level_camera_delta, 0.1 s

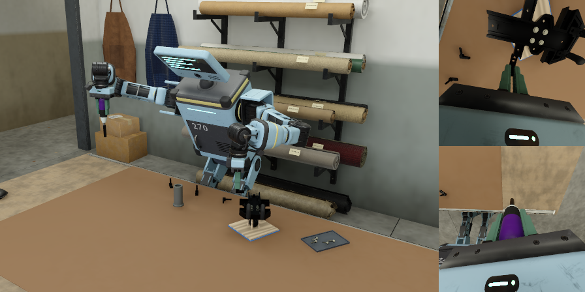R -561 511 2055, 0 100 -2, -95 0 31, 34. L 80 665 1535, 0 100 0, -8 0 -100, 7. Base. Camera 822, 0 31 95, 100 -2 0

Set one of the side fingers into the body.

R500499500500500500466 L512512490500496499493 B500500500
